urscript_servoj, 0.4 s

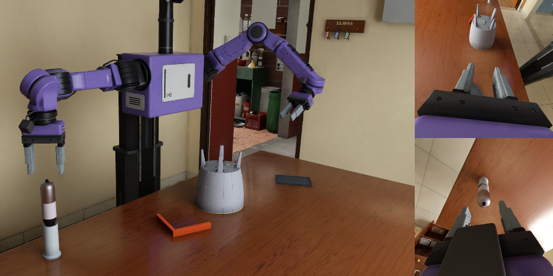R joints 114 95 75 62 44 119 -29, 342 -743 250, 1 0 -100, 70 72 1, 62. L joints 135 22 -4 84 64 -95 76, 518 235 280, -14 -80 -58, -98 18 0, 40. Torso joints 772. Base. Camera 1288 -1297 619, -59 77 -26, 79 62 4
servoj([1.9813, 1.6499, 1.3112, 1.0734, 0.7766, 2.0706, -0.5081]) # right
rq_move(85) # right
servoj([2.3628, 0.3831, -0.0726, 1.4746, 1.1231, -1.6579, 1.3241]) # left
rq_move(146) # left
set_torso([0.772])
set_base([0.000, 0.000, 0.0000])

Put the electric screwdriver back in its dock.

servoj([1.9839, 1.6468, 1.3197, 1.0725, 0.7582, 2.0931, -0.5197]) # right
